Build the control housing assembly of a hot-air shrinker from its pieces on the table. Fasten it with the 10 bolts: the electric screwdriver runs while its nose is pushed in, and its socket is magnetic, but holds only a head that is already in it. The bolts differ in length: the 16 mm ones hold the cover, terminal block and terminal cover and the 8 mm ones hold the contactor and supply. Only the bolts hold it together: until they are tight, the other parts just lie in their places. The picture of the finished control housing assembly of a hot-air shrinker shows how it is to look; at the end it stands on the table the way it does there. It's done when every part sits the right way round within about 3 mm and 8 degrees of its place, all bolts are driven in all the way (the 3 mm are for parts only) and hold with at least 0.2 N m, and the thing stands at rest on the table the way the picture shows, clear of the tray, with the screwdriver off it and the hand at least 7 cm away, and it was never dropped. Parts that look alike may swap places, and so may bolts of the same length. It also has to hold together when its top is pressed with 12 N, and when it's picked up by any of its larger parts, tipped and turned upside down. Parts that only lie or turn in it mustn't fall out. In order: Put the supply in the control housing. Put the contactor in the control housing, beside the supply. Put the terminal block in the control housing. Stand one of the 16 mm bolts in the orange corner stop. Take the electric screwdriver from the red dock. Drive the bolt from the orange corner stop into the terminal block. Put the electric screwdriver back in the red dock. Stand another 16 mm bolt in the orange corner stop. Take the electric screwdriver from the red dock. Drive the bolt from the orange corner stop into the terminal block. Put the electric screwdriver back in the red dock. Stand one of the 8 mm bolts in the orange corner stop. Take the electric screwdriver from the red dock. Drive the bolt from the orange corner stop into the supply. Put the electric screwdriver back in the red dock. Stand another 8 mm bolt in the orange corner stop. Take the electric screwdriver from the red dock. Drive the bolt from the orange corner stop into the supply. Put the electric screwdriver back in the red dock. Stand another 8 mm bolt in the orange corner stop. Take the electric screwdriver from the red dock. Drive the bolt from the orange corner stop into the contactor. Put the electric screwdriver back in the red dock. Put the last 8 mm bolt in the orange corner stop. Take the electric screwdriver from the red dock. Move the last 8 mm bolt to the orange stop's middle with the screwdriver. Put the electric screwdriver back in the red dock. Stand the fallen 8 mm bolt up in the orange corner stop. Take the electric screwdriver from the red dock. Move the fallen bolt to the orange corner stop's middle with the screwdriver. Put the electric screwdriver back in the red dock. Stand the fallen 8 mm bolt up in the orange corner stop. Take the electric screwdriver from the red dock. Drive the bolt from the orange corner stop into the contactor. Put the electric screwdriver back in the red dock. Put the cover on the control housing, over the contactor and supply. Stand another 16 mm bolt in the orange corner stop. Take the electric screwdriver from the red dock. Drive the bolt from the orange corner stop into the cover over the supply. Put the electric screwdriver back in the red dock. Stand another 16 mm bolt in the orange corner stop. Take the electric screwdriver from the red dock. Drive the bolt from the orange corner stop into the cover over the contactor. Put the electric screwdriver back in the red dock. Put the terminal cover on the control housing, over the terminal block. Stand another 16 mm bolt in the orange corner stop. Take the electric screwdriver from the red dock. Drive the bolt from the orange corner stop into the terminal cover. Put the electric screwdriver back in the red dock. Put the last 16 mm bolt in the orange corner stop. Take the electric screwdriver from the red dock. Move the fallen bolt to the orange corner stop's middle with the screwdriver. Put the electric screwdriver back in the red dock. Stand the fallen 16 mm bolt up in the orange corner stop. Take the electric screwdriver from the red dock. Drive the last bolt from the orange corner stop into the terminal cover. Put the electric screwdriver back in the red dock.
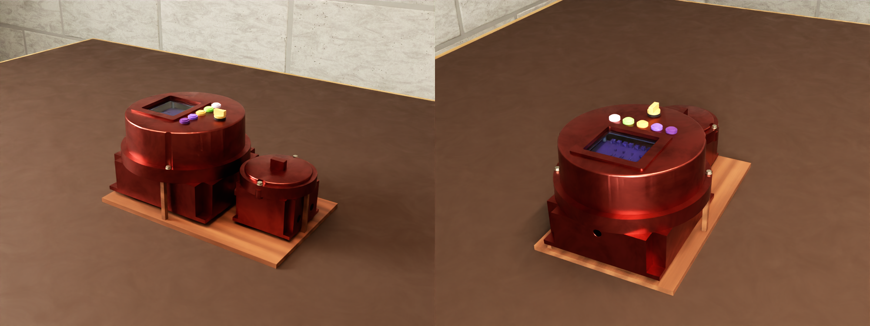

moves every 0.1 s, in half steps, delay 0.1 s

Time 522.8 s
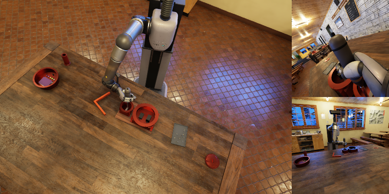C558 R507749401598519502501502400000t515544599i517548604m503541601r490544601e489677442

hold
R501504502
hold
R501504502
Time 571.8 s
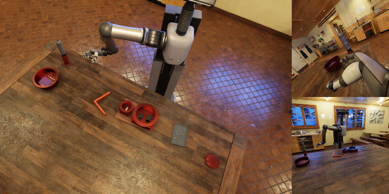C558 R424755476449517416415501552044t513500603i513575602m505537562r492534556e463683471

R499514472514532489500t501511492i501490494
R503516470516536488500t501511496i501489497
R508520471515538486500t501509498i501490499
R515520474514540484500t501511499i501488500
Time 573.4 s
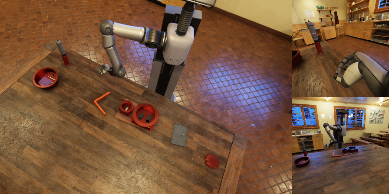C558 R445768460421561491490502599000t515530589i516547590m505536561r492534555e464678468

R596504473500540481500m500500501e492540491
R604500473497538480500e501522467
R611500471497538480500e506512449
R616502468497540480500
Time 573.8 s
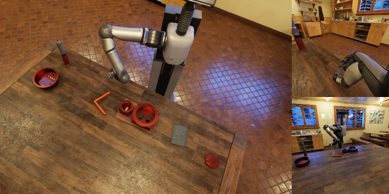C558 R462769456429570510515502599002t514528591i515550591m505536562r492534556e463684466

R619502464496540482500
R619500461493538481500
R618498459491536482500
R617498458491536482500
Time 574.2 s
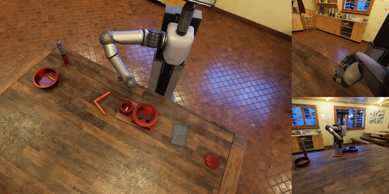C558 R483769450442578523538501593002t515528591i515550591m505536562r492534556e465686455

R615500454491538485500
R615502450491538485500
R614500448489536486500
R613500444489534486500
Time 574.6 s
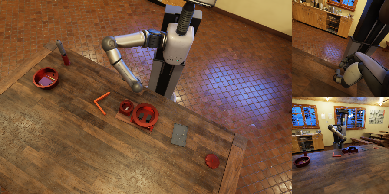C558 R503769441455584530557501582002t515528591i515550591m505536562r492534556e470685444

R611500440487534487500
R609502437487536487500
R604504436485536488500e525522464
R601506431485536488500
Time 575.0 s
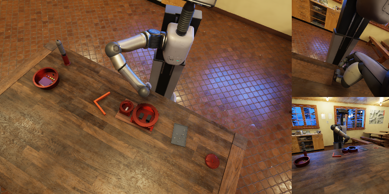C558 R524769431469590531573501568002t515528591i515550591m505536562r492534556e476686434

R597510425484534489500
R594512420485534491500
R592512417485534491500
R588510415483534492500
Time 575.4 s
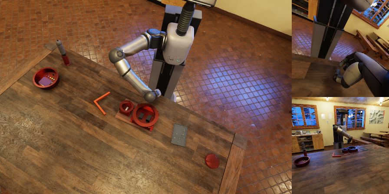C558 R541771417482594529586501551002t515528591i515550591m505536562r492534556e481690427

R585510410484534493500
R579512404482534494500
R575514401483534496500
R572516399482534497500
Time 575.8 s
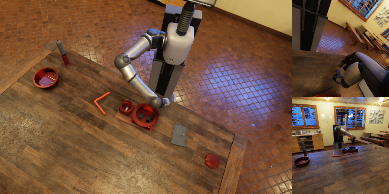C558 R556772401491597523595501532002t515528591i515550591m505536562r492534556e489692419

R569516398482534497500
R567518395482534497500
R562518391480532498500
R557518387481532500500
